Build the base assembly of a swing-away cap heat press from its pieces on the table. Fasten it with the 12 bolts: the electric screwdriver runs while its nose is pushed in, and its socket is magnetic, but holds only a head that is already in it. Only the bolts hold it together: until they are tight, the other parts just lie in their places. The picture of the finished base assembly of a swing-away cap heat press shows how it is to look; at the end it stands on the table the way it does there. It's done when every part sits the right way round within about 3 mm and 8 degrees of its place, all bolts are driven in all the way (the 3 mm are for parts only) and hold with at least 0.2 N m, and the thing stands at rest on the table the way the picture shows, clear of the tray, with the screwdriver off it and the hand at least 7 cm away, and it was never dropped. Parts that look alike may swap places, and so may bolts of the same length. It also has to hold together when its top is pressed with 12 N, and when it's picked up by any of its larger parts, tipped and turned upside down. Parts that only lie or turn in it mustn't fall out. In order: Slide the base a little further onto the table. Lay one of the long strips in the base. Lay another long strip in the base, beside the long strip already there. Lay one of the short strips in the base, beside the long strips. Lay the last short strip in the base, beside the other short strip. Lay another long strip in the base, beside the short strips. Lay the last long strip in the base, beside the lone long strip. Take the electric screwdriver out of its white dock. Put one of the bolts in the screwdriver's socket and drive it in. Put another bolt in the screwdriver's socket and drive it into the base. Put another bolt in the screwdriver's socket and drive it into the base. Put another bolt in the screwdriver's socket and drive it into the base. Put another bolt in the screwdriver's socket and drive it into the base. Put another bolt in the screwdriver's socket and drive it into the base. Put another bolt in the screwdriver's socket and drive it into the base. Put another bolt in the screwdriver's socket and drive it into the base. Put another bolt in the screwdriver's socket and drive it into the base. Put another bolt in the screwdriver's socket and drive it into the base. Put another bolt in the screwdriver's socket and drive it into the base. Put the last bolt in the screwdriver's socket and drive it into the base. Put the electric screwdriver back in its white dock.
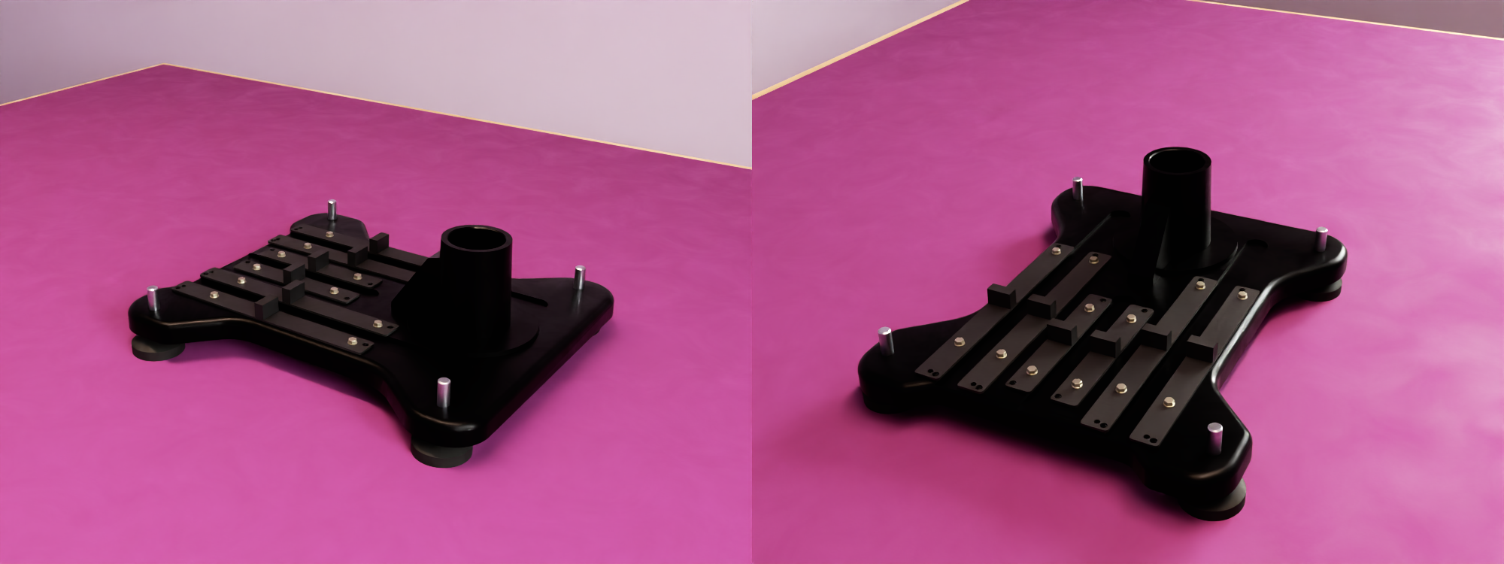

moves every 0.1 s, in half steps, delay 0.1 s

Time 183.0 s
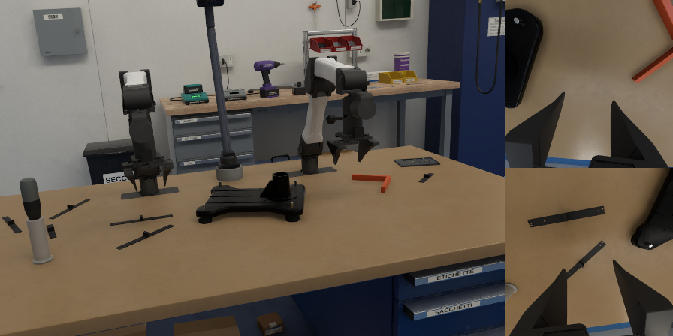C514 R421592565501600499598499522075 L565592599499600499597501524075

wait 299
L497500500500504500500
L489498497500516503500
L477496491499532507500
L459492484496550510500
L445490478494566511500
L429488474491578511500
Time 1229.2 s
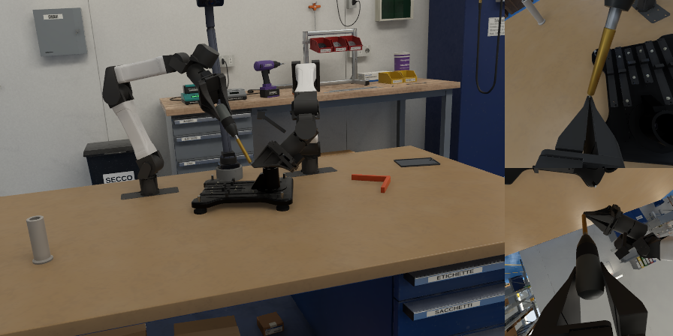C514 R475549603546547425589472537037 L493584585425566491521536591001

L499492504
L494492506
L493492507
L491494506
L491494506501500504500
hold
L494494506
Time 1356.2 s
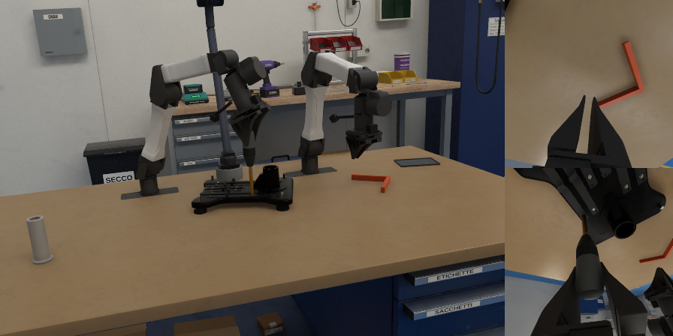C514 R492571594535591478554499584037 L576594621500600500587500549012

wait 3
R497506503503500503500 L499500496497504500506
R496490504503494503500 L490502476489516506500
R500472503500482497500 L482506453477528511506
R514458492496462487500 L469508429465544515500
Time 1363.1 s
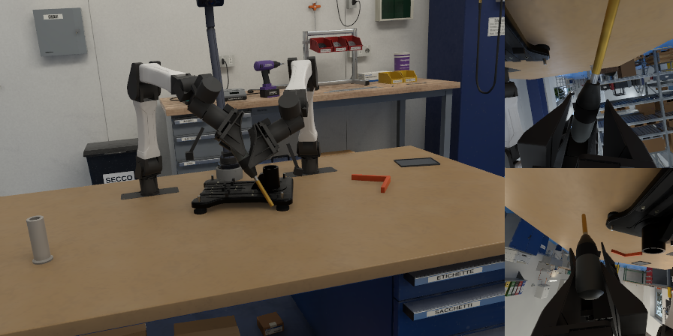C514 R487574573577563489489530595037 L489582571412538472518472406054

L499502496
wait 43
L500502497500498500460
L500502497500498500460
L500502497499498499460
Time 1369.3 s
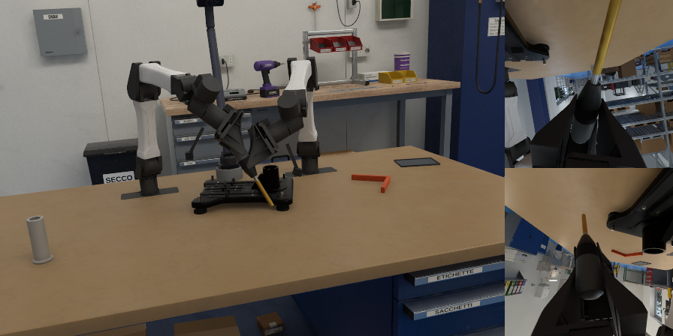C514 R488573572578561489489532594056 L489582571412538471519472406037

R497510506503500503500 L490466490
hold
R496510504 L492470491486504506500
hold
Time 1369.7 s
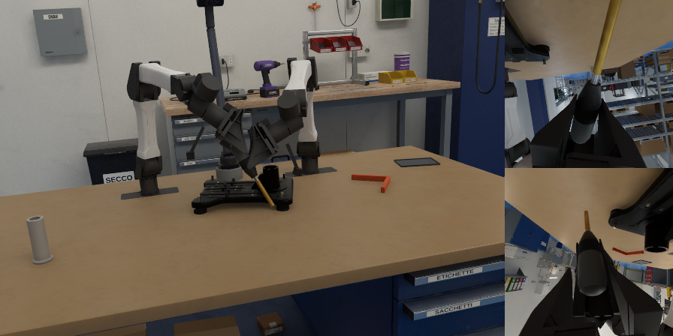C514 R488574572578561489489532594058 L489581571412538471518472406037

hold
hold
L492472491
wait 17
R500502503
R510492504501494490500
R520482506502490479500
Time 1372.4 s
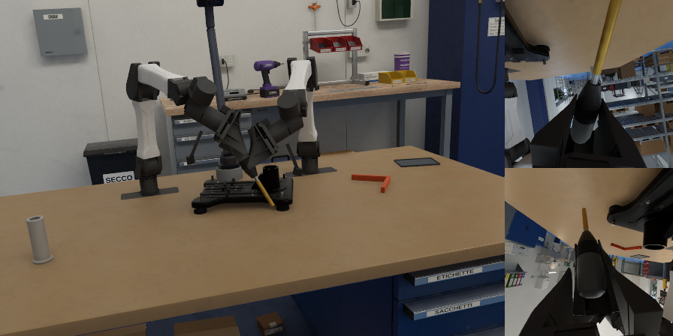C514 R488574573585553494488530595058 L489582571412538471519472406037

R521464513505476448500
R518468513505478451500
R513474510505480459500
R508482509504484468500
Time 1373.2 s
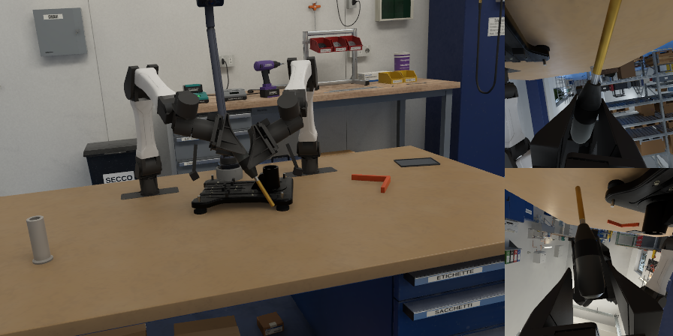C514 R488574573595530504487528595058 L489582571412538471519472406037

hold
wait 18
R503498506503498497460
R503498506503498497460
R503498506501498499460
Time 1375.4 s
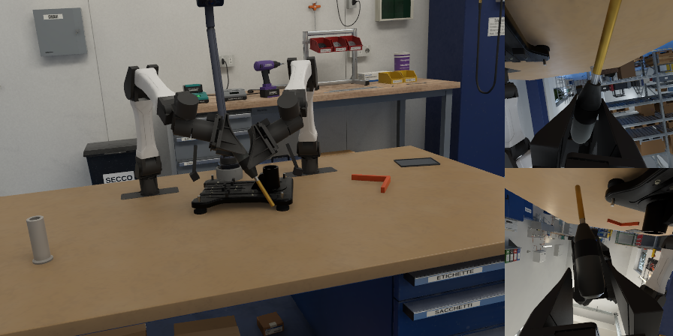C514 R488574573596529504487528595058 L489582571412538471519472406037

hold
R501496504501498499500
hold
R503496503501498499460
R503496503501498499490
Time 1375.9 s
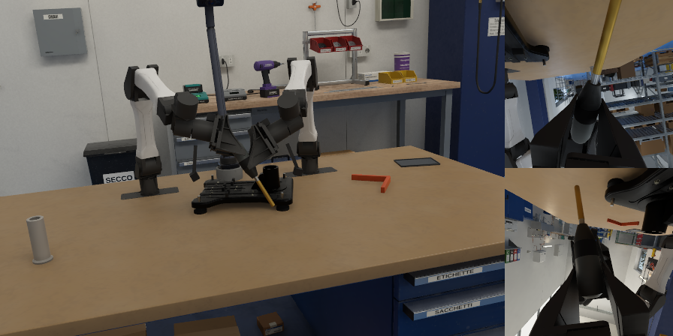C514 R488574573596529505487528595037 L489582571412538471519472406037

R503496503501498499490
R503496503501498499490
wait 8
L492472491487504507517
R504490501499498496500 L493476493490504504500
R507480499492496491500 L496486499494502503500
R511472494487496490500 L497494503499502501500
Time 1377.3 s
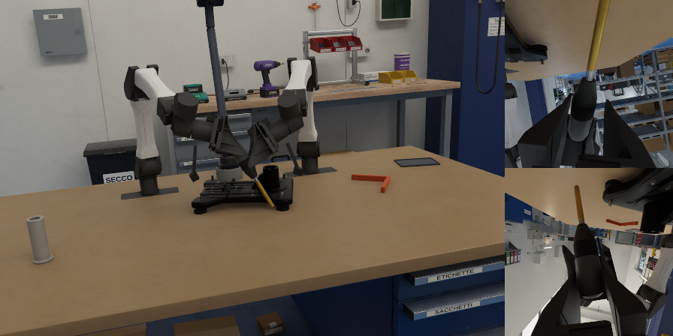C514 R488574573595529505487526596037 L489581570412538470519470406054

hold
L501496507500502500500
L507498513503504500500
L518496519
R510474493487496490500 L527494524503506500500
L535490527
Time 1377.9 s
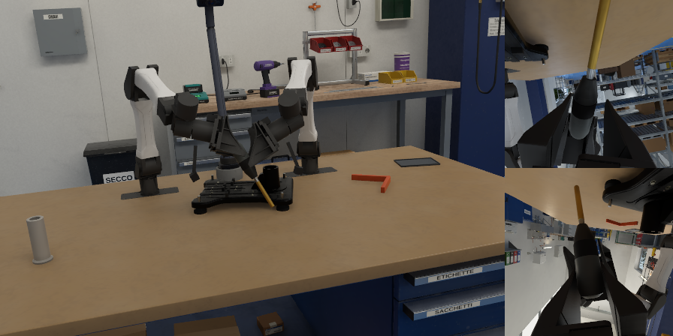C514 R488574574595529505487527595037 L491580571412538470519471406054

L544484527
L542482523501502501500
L535480516501500501500
L523484511
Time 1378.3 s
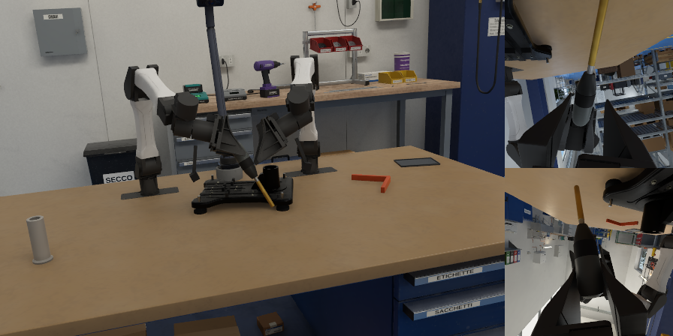C514 R488574573596529505487527595037 L498578573413538470519470406054

hold
L504494507500502500500
hold
hold
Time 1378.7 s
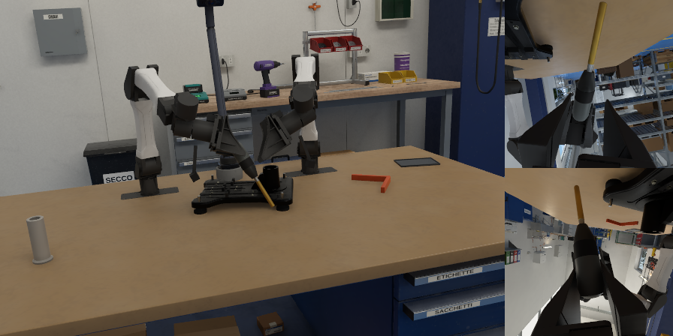C514 R488574573596529505487527595037 L499577574413538470520471406054

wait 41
R507476493490498493500 L500500503500500497500
R499482484497506497500 L504516507504494482500
R486484472506516503500 L506528514507488462500
R468476450514530509500 L500532534508486436500
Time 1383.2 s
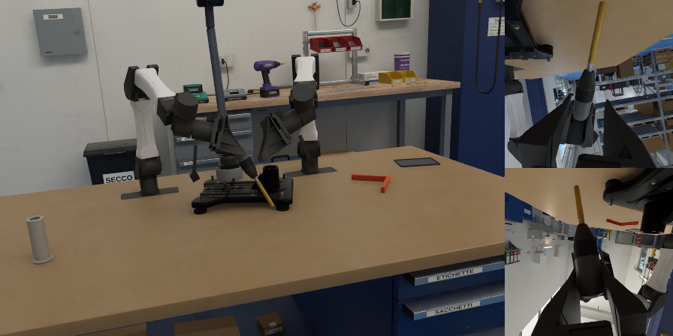C514 R488574572595530503488526596037 L498578574414542469519471406054

R451466430518540513500 L494528559506490418500
R436454415520550514500 L491510585502498405500
R424448409521554513500 L498494600498504401500
R416446409521558513500 L508478610492510401500
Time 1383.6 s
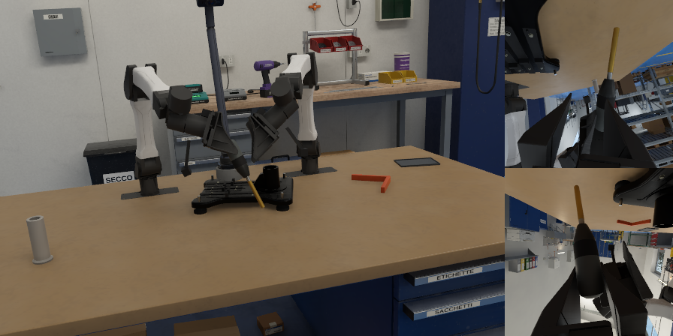C514 R480568561592536486507518598037 L491576583432567469507464407054

R409444410523560511500 L520466615488516402500
R402440417523560511500 L529454612484518409500
R393438423521560510500 L530444605481520418500
R386438433523560509500 L526442589482520433500
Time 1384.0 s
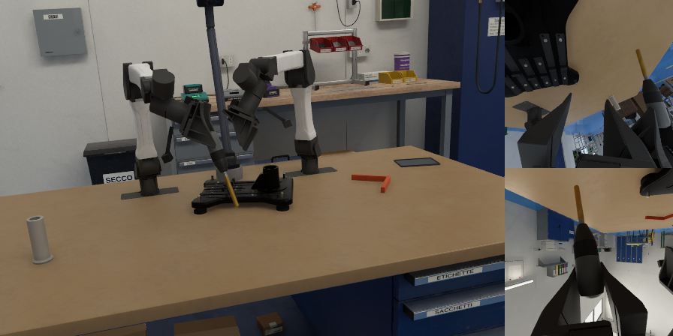C514 R468560549585542467531512594037 L487570597455583468485457411054

R382440443521562507500 L519446574482518450500
R376442454523562506500 L511460551489514469500
R372442464521564504500 L504474533493512484500
R369440472518564504500 L504484516
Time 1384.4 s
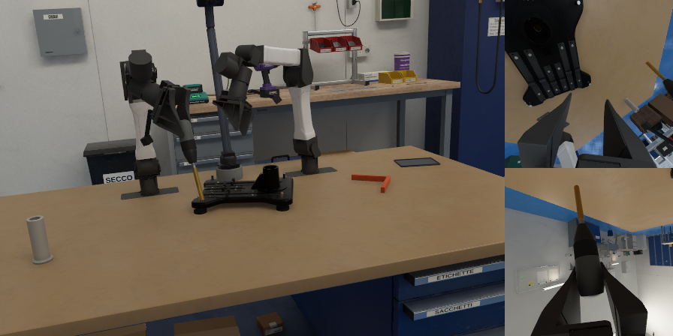C514 R448549539568549445560506580037 L486562608469588464467455417054

R367442476516564502500 L504492507
R367454462511564500500
R369472447510566499500
R370488437510566499500
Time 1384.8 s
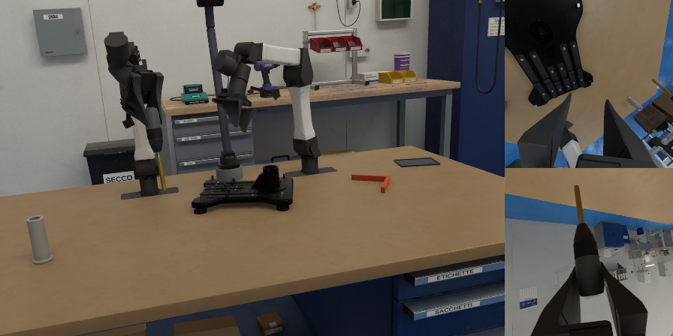C514 R431541535551553432579503561037 L486561609469588465465455418054

R372494435507566499500
R366496441506566497500
R362498448504566499500
R357498455503568497500
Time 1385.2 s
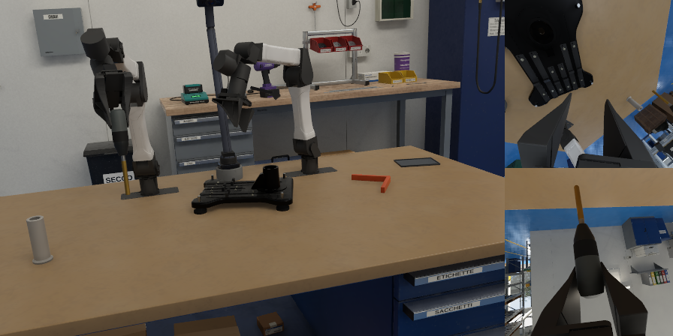C514 R412542526528557423594500535037 L486561609470588465465455418054

R355500461503568497500
R350500471501568499500
R349500480500566497500
R352500489499564499500
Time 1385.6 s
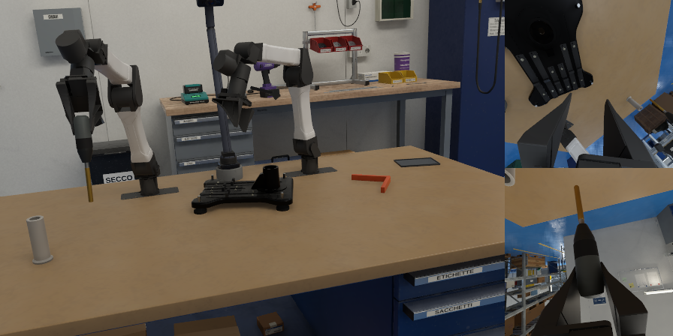C514 R388543521501560420600499500037 L486561609470588465465455418054

R357498495497562497500
R369494495496556499500
R381492493494550500500
R405494492493538501500
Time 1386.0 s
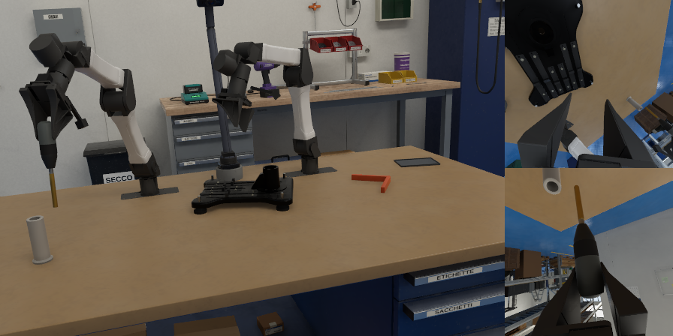C514 R368544521479561424596499473037 L486561609470588465465455418054

R429500488493526501500
R456500484
R476494479490508501500
hold
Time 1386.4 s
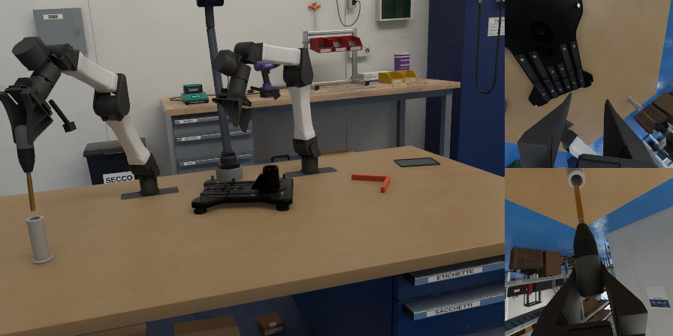C514 R359547521472562427593499463037 L486561609470588465465455418054

R493484482
hold
hold
hold
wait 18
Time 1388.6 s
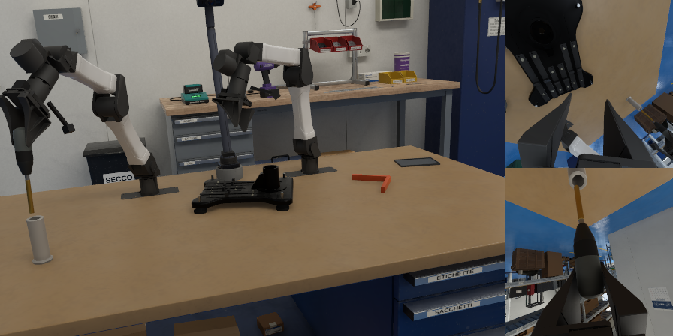C514 R359547521472563427593499463037 L486561609469588464465455418054

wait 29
R494480480
R496482479487500501500
R497486477
R499492473489500500500
R500498472490498501500
R502498470489498500500
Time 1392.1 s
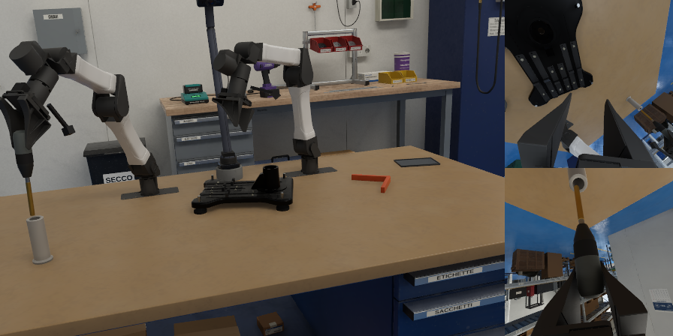C514 R359549520472564428593499463037 L486561609469588464465455418054

R502502470492498500500
R502498470
R500492472489500500500
R500488475489500500500
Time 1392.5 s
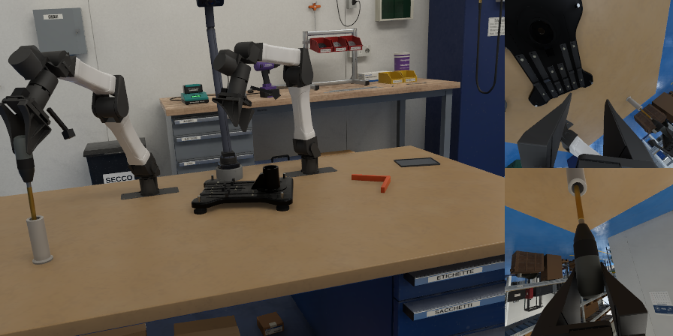C514 R360552519473565429593499464037 L486561609469588464465455418054

R499484476
hold
hold
hold
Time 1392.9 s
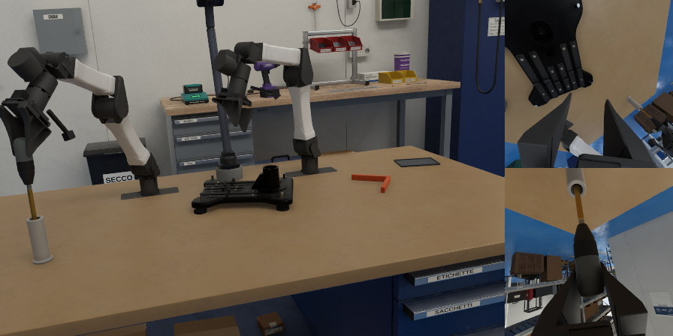C514 R360553519474566429593498464037 L486561609469588464465455418054

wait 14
R495480477
R489482472484500504500
R485488467482500504500
R486500463482500504500
R489508463480500506500
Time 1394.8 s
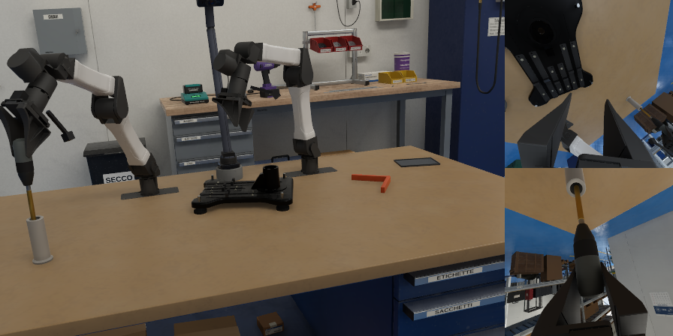C514 R359555518473566430593499463037 L486561609469588464465455418054

R489514463480500506500
R489522463
R489528466482500504500
R489528469483500506500
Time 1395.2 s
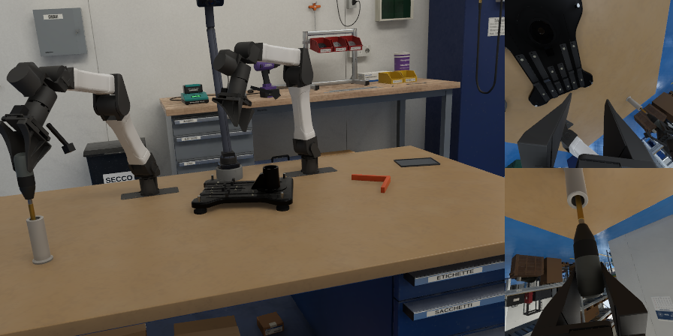C514 R359564517474567431593499463037 L486561609469588464465455418054

R489526472483500506500
R490520476484500504500
R492516480484500504500
R493506482487500504500
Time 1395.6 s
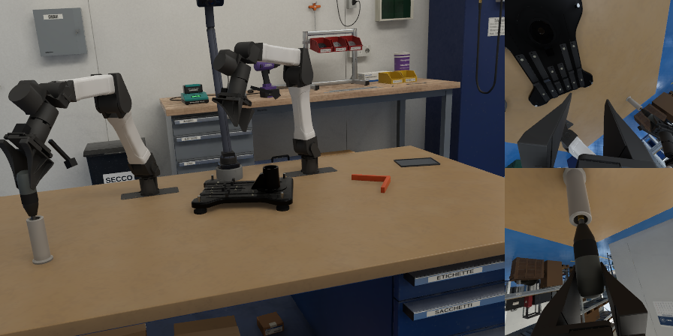C514 R358574517474569432593499463037 L486561609469588464465455418054

R494498483
R496498482491500503500
hold
R496496487
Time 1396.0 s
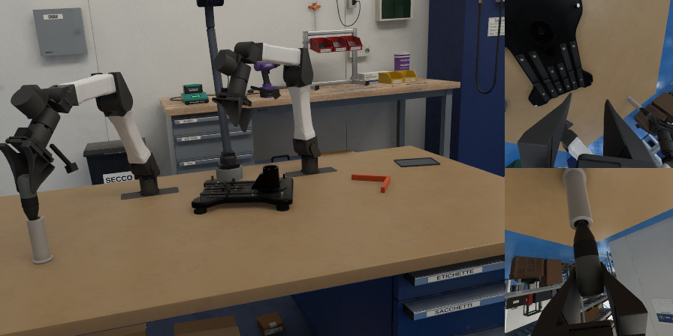C514 R359575517474567430593499464037 L486561609469588464465455418054

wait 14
R497496486
R500498483
R502500484
R500500489
R496500496494498503500
R492504500497498503500
R486508500500498500500
R487508493501498501500
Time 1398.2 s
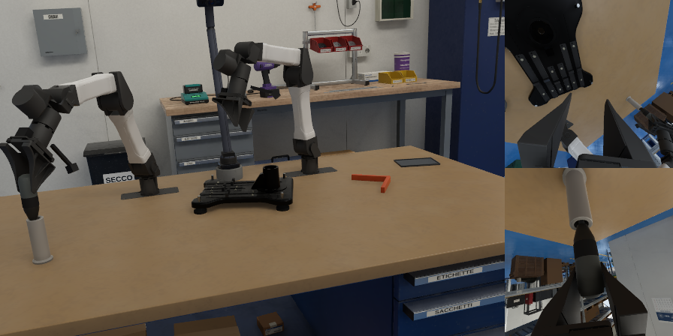C514 R358575517474566430593498463037 L486561609469588464465455418054

R489508489501500501500
R496506484
R499504482497502503500
R502498482494502503500
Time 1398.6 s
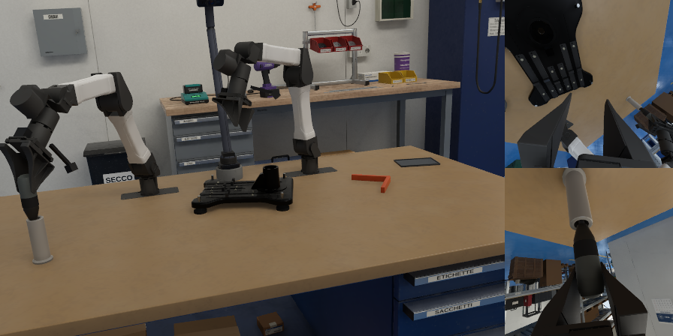C514 R359575517474568431593498464037 L486561609469588464465455418054

R497496483491502503500
R492496486
R490496487
hold
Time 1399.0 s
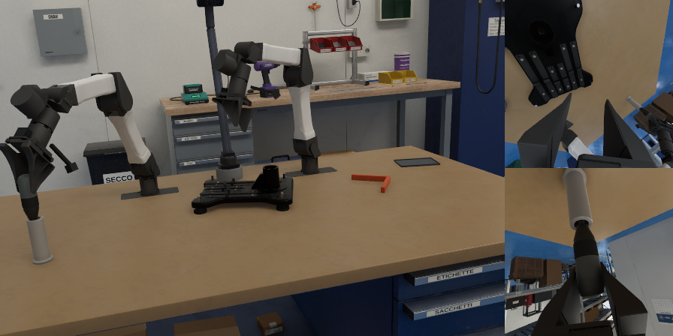C514 R359575517474567431593498464037 L486561609469588464465455418054

hold
R493498484494500503500
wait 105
R494492489
R497484491
R497478494493500504500
R499478496
R499480499494502503500
R499486501497502500500
R499488501
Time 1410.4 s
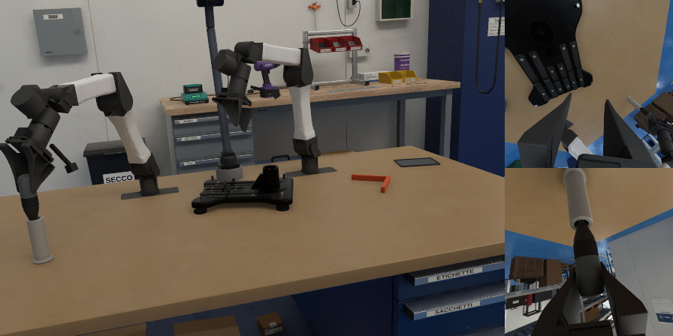C514 R359574517474567430593498464037 L486561609469588464465455418054

R500488500500502500500
R500486497497502500500
R497482491493502501500
R494484483489502503500
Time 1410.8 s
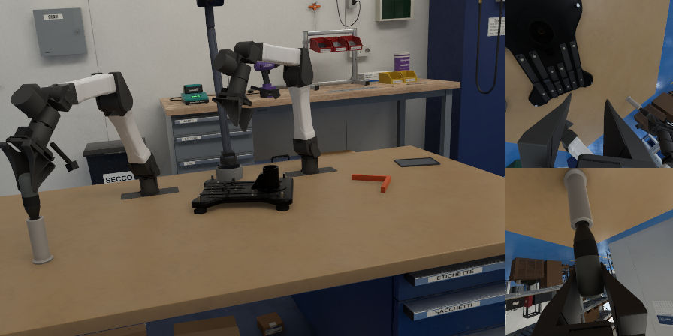C514 R359574518474568431593499464037 L486561609469588464465455418054

R493486482
R493488479
R493490479
R494490480
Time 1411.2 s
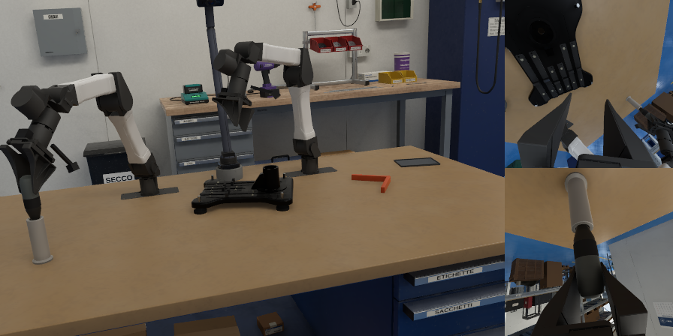C514 R359576518475568432593499464037 L486561609469588464465455418054

R494492483489502503500
R494486486
hold
hold
hold
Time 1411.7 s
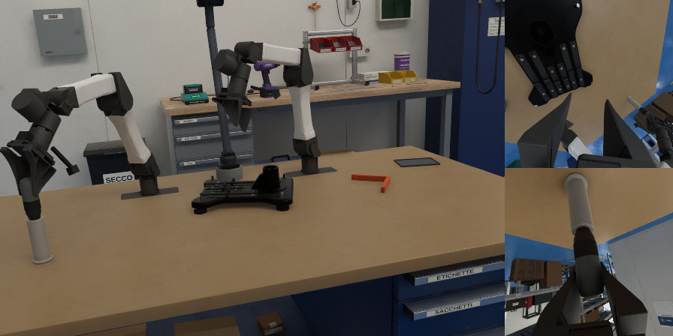C514 R359577518474568431593499464037 L486561609469588464465455418054

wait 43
R496482487
R497482489491502503500
R496484490
R497484491
R497486491493502501500
hold
hold
hold
hold
hold
hold
hold
hold
hold
hold
hold
hold
hold
hold
hold
hold
hold
R497488494
R500494497497500500500
R501498501500500500538
hold
hold
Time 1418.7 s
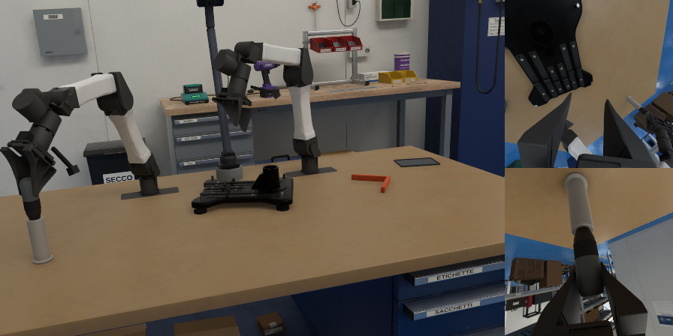C514 R359577518474568431593498464048 L486561609469588464465455418054

R501498501
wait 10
R503496503
R503492506497500500500
R506490517496500501500
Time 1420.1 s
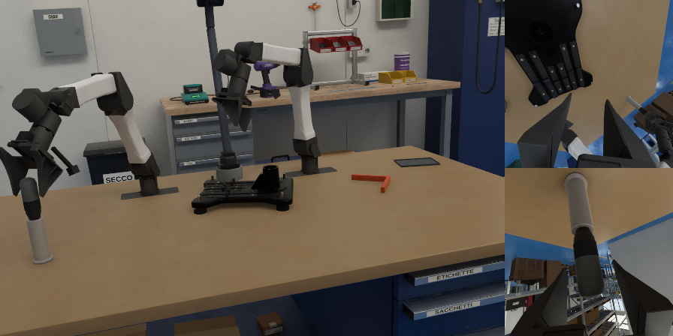C514 R360577518474568431593499464075 L486561609469588464465455418054

R508490531
R512488541
R515486550496500501500
R517484551
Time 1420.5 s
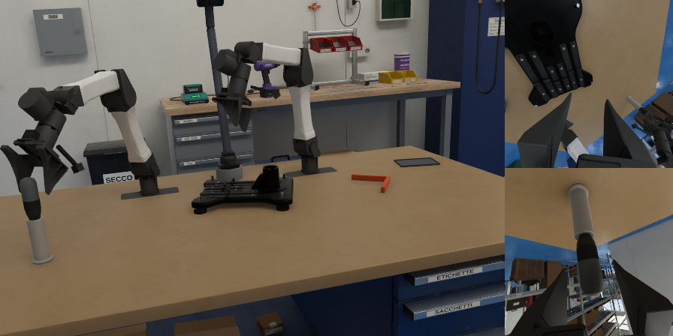C514 R362577525474568431593499464075 L486561609469588464465455418054

R515486547
R514490537499500501500
R510492524
R506494514
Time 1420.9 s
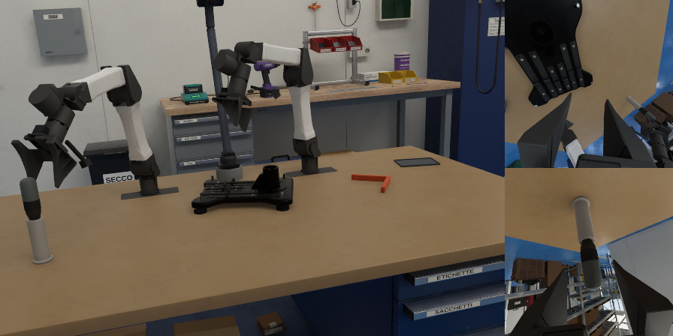C514 R364576532475568431593499464075 L486561609469588464465455418054

hold
hold
hold
R499494499
hold
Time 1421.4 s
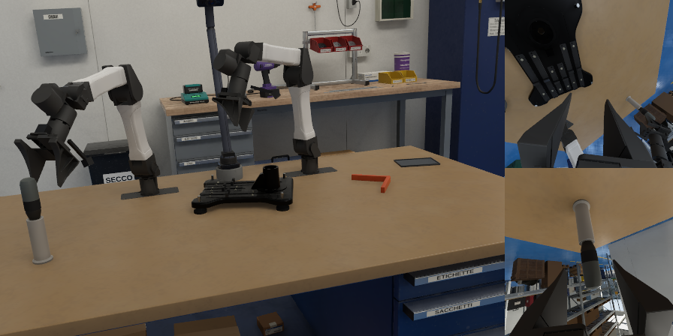C514 R364576533475568431593499464075 L486561609469588464465455418054

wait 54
L513506499503490500500
L525514495508478503507
L550522485516460504500
L575528474520442506500
L596536470524430507500
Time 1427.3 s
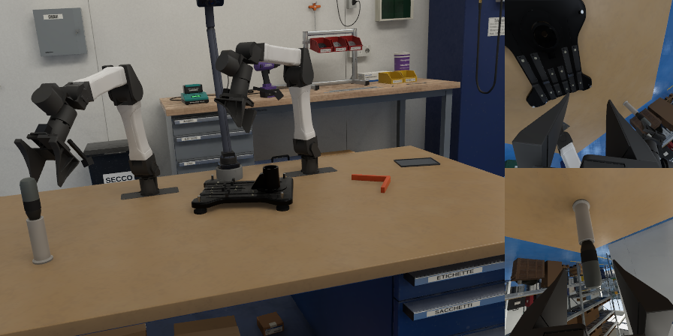C514 R364576533475568431593499464075 L491563606473589464477457412061

L609542471525422509500
L619544478527418510500
L622546484525416512507
L619544490524416510500
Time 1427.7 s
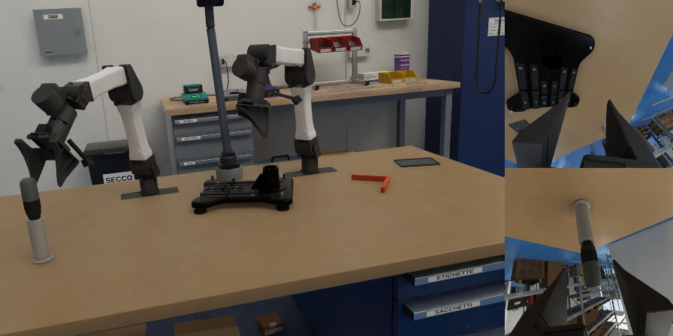C514 R364576533475568431593499464075 L512569599485593465519468407068

L615542494523416511500
L610540498523416511500
L609538505523416511500
L606536514521416513500
